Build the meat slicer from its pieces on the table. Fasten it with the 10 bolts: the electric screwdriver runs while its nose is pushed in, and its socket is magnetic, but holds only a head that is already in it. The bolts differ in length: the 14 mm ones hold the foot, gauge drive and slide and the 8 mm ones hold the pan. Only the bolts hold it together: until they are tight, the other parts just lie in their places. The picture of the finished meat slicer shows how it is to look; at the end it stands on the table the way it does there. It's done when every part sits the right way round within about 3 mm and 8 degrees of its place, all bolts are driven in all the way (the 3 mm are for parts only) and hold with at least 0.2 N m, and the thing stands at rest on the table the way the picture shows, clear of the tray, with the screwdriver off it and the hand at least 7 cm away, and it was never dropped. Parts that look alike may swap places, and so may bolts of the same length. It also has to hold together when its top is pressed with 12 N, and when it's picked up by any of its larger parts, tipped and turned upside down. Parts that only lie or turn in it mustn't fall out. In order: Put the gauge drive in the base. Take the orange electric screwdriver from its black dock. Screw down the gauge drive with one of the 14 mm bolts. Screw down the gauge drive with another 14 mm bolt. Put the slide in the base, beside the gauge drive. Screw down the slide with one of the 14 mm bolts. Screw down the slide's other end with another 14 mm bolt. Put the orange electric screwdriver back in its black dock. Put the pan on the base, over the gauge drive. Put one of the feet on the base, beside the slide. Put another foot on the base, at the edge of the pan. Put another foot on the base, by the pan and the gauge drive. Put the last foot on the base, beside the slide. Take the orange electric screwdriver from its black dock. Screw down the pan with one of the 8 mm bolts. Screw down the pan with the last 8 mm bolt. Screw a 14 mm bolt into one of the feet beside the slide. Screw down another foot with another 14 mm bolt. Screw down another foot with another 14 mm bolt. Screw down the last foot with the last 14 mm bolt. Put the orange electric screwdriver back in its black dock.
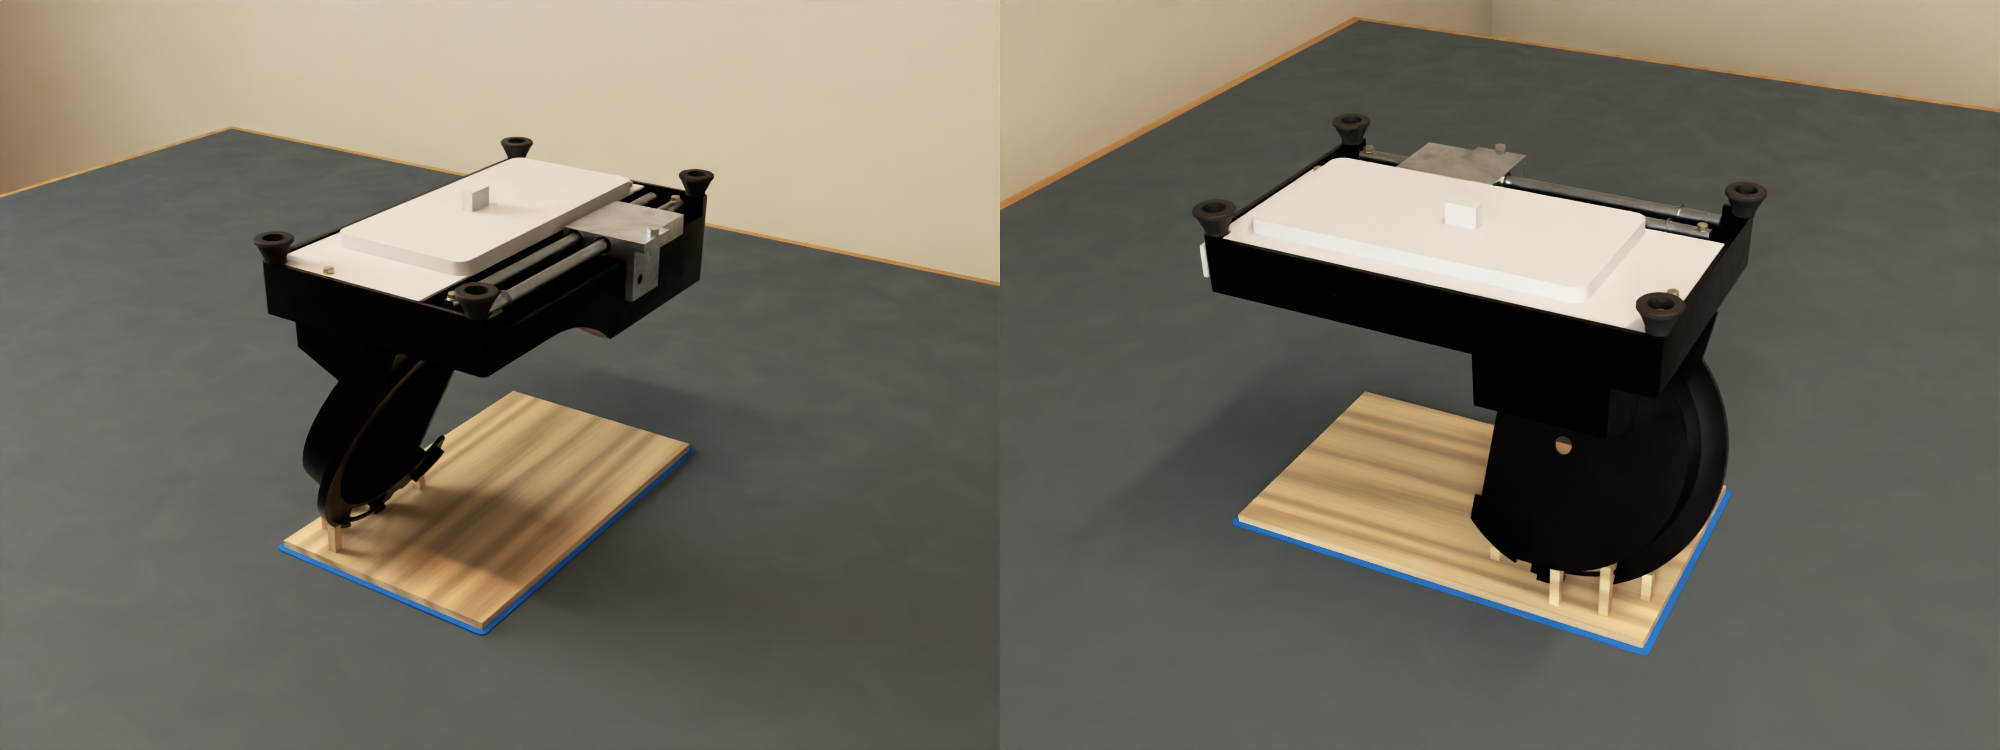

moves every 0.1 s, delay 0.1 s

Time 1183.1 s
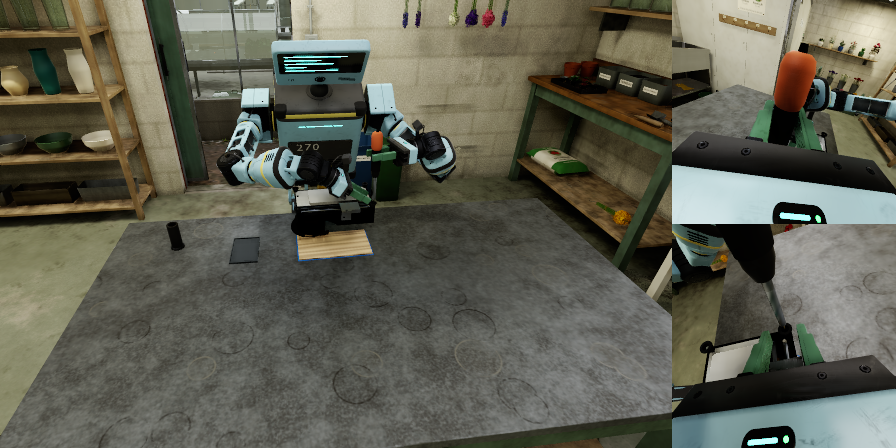C532 R523652527582556510511500401036e410638556 L522615525407500463463500593029e598659603

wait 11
L500500500
L499501499
L499503499
L500504500
L500503500
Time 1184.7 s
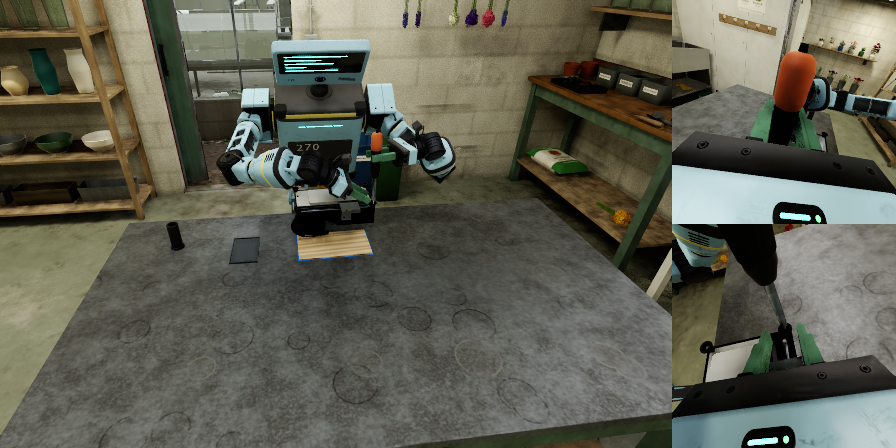C532 R523652527582556510511500401036e410638556 L522615525407500463463500593029e598660603

L500503500
L500505500
L500499500
hold
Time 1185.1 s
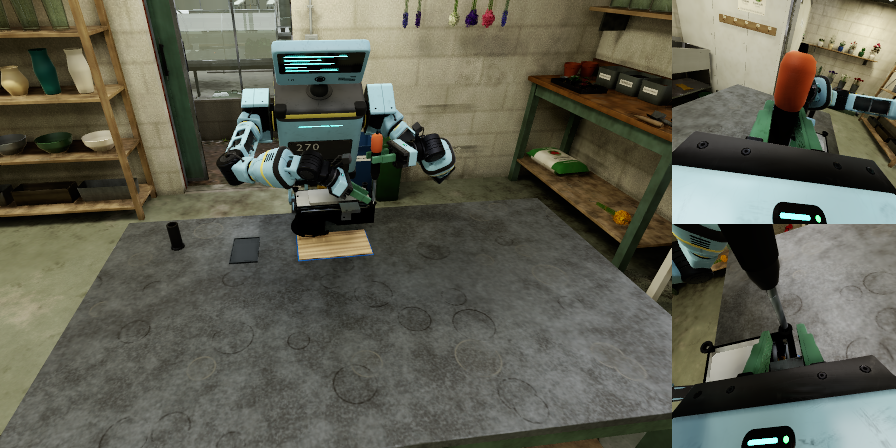C532 R523651527582556510511500401036e410638556 L522616525407500463463500593029e597661604

hold
L500500500
hold
hold
